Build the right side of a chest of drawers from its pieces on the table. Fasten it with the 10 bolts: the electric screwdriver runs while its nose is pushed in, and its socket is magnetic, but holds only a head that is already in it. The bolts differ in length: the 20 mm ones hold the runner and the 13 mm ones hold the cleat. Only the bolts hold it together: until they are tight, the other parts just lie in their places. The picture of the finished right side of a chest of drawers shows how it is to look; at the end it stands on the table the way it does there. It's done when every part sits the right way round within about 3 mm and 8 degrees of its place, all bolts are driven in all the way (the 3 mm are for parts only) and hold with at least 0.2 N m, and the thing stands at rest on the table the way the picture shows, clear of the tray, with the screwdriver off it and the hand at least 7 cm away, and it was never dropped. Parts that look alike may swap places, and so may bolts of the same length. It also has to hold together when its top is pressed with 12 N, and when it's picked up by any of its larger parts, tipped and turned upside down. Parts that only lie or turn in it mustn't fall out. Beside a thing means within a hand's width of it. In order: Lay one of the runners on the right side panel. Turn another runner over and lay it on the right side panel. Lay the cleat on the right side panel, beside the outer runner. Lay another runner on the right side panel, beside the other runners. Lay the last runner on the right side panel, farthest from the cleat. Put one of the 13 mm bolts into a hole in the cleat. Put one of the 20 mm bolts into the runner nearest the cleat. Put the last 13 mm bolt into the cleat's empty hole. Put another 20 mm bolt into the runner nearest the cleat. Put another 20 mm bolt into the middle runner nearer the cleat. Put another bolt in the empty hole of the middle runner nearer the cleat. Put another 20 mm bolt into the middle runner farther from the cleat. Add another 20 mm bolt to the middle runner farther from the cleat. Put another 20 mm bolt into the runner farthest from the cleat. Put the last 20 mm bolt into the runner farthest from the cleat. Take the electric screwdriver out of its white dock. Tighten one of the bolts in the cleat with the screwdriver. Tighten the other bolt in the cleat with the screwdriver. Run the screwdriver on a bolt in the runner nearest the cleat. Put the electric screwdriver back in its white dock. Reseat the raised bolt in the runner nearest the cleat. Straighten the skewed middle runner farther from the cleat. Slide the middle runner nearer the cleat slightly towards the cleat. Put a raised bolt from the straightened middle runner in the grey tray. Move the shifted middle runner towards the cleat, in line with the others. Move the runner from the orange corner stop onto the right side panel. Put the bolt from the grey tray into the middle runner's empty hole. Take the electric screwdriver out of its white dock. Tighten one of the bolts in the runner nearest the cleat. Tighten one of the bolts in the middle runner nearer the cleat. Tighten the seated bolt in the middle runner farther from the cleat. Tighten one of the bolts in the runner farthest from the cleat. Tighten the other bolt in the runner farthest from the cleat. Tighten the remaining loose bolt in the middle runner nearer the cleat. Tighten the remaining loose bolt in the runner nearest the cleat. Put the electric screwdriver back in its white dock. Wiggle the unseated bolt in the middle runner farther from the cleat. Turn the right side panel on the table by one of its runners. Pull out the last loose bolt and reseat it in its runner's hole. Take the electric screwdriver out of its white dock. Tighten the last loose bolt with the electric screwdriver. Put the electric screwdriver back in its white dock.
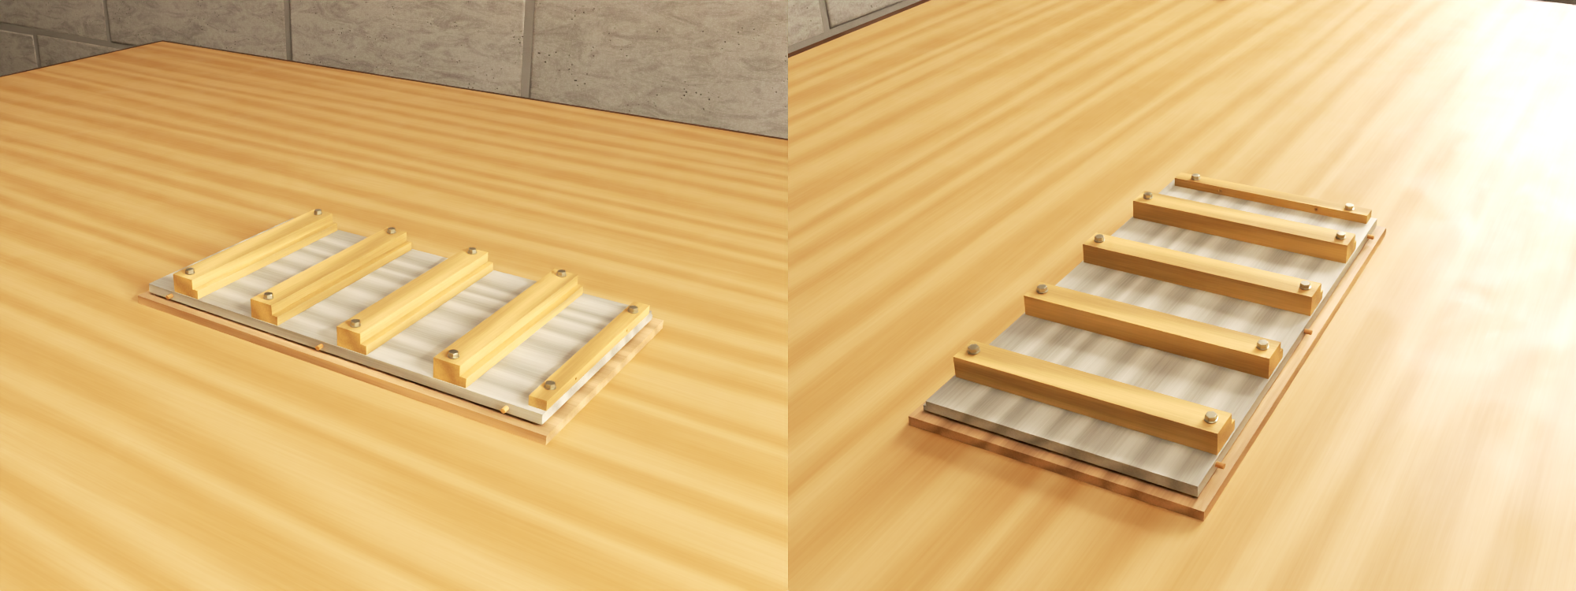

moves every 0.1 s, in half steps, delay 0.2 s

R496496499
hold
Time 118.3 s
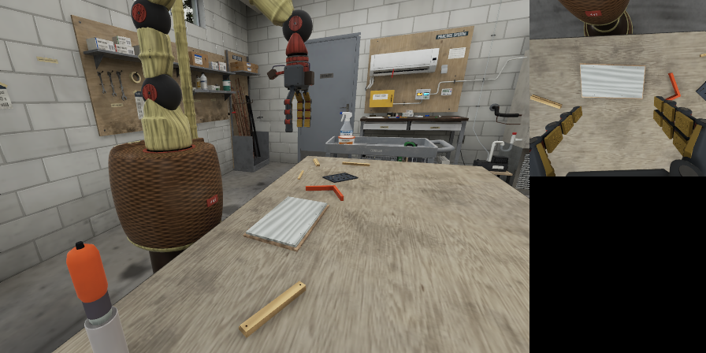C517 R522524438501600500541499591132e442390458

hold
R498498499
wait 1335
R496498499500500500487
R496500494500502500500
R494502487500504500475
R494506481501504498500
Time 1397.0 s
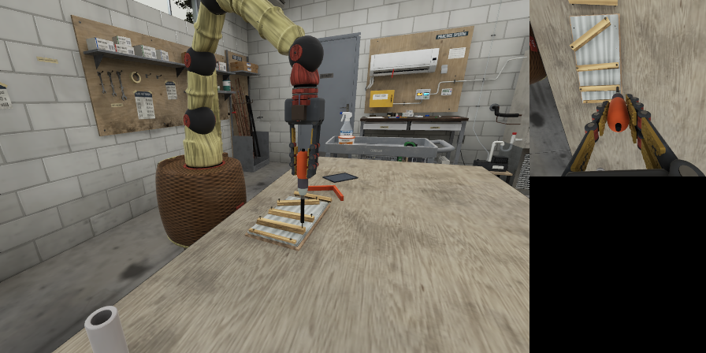C517 R523546406499600496588499452034e463419471

hold
hold
hold
hold
hold
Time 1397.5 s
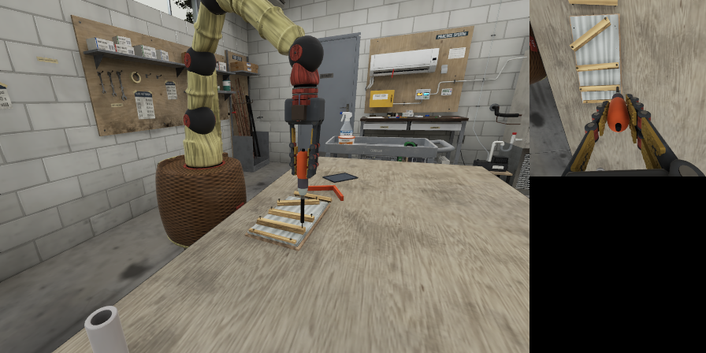C517 R523546406499600496588499452034e463419471

hold
hold
hold
hold
hold
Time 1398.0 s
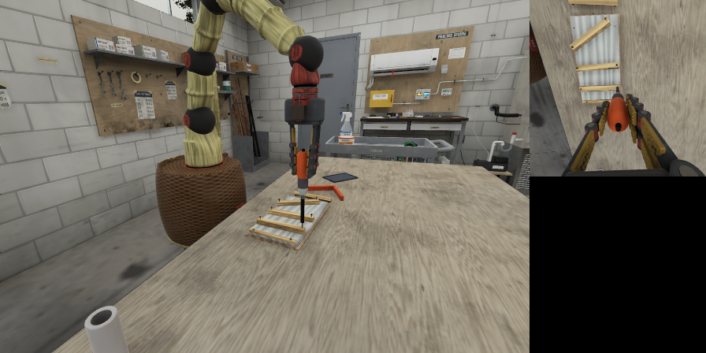C517 R523546406499600496588499452034e463419471

hold
hold
hold
hold
hold
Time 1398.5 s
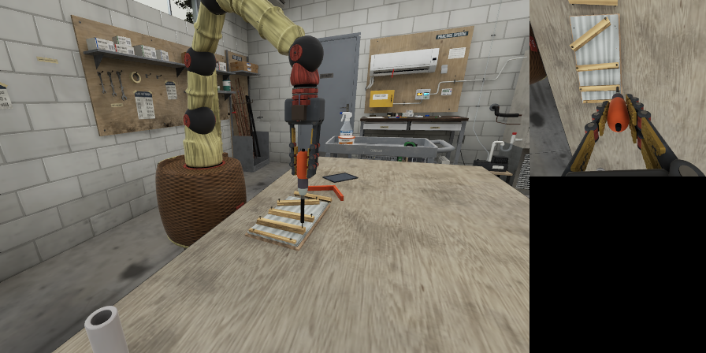C517 R523546406499600496588499452034e463419471

hold
hold
hold
hold
hold
hold
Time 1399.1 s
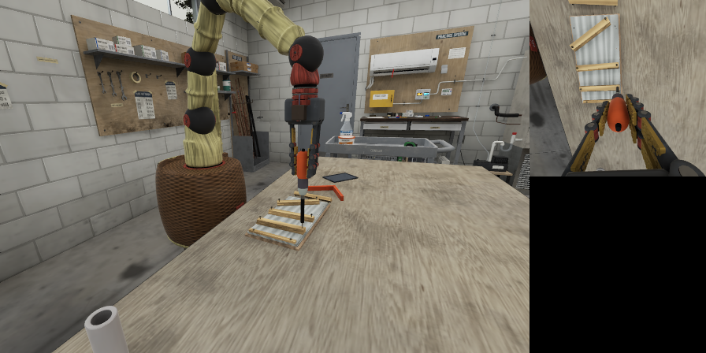C517 R523546406499600496588499452034e463419471

hold
hold
hold
hold
hold
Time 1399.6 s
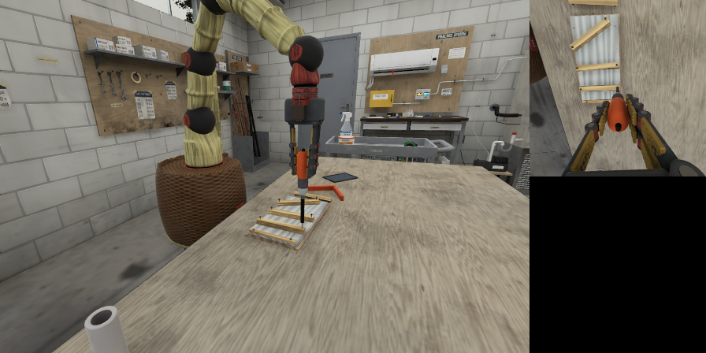C517 R523546406499600496588499452034e463419471

hold
hold
hold
hold
hold
